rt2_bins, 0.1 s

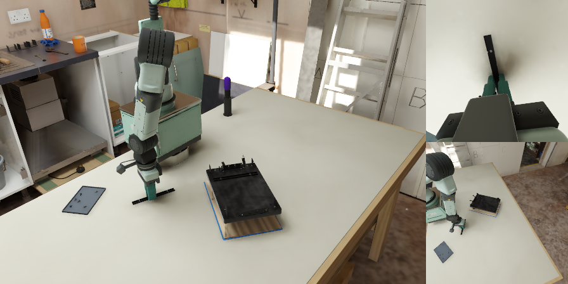R 181 -240 15, 0 0 -100, 94 -35 0, 11. Camera 1074 -875 838, -59 64 -50, 75 66 -3

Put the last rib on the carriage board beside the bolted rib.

0 130 129 139 128 128 126 236
